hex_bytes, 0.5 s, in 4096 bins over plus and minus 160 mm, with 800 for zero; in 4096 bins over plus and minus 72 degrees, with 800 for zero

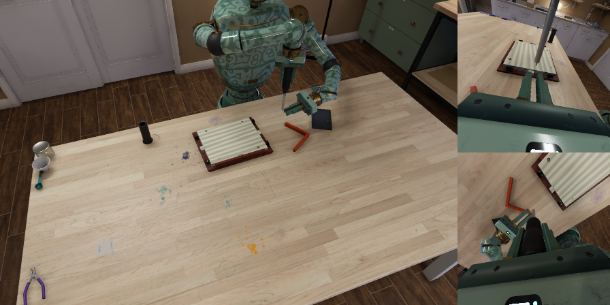R 229 740 1065, 0 100 0, -99 0 13, 33. L 256 918 1075, -92 24 -31, -32 0 95, 11. Base. Camera 1030, -1 74 67, 100 1 0

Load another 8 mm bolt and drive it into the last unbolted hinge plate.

909B477767FF80185FFFF7C17F573B79D7A6AA1E6E800800800
